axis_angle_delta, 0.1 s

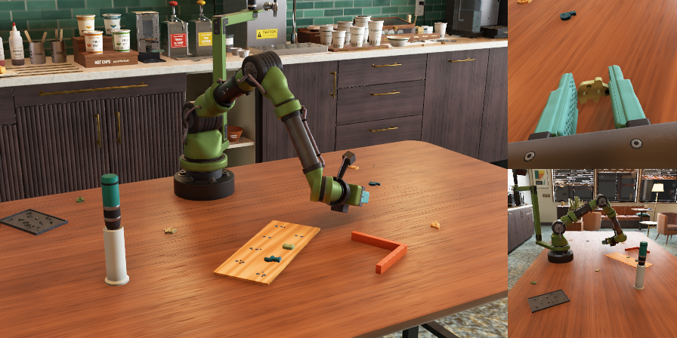R 433 -29 41, 24 90 -36, 97 -25 1, 34. Camera 664 -1599 605, -29 91 -30, 95 31 0

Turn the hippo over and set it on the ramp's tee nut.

position: 0.1 0.1 -0.5; rotation: 0.45 0.58 -0.68 0.8; gripper: 3.0
